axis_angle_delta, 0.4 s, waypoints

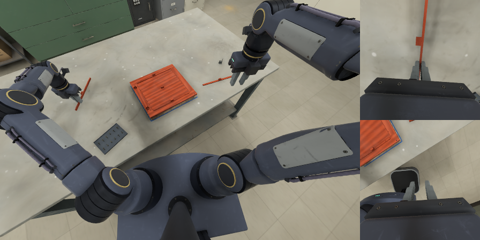R 372 -290 283, 1 1 -100, 0 -100 -1, 27. L 581 494 36, 0 -1 -100, -20 -98 1, 4. Base. Camera 35 -9 689, 45 -7 -89, -16 -99 0

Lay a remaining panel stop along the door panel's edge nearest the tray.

right position: 0.1 0.0 0.0
left position: -0.3 -2.0 7.0; rotation: 0.02 0.08 -1.00 5.3; gripper: 0.0
base: 0.0 0.0 0.0
